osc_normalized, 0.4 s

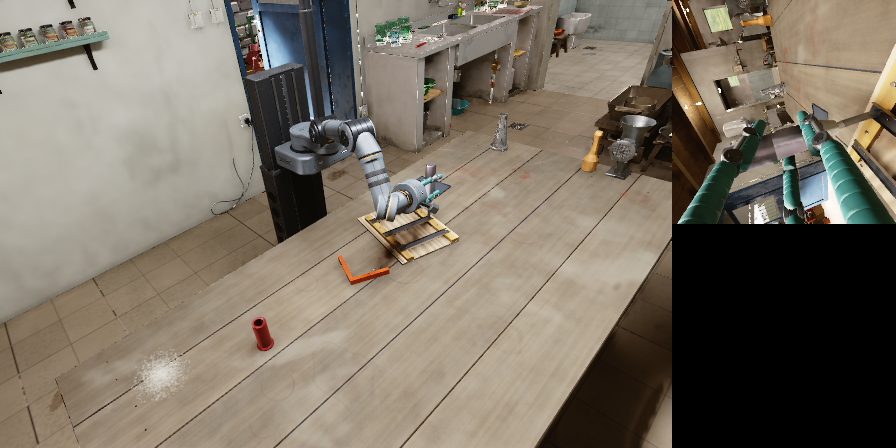R 587 118 927, -14 96 -23, 53 -13 -84, 52. Base. Camera 1296 -894 1657, -64 51 -58, 67 73 -10

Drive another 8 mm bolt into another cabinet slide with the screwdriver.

[-0.008, 0.044, 0.024, -0.076, -0.010, 0.004, 0.81, 0.000, 0.000, 0.000]
